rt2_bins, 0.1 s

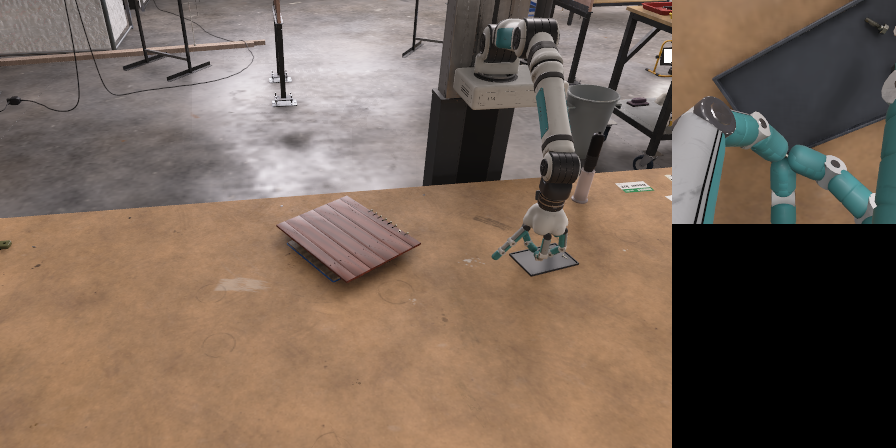R 743 -125 40, -2 0 -100, 94 34 -2, 5, tips 0 -10 131, 106 -34 136, 7 8 132, -7 8 132, -105 -35 136. Base. Camera 1742 -779 864, -82 11 -56, 14 99 0

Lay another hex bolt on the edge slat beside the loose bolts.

0 128 128 135 128 128 128 252 128 128 128 128 128 128 128 128 128 128 128 128 128 128 128 128 128 128
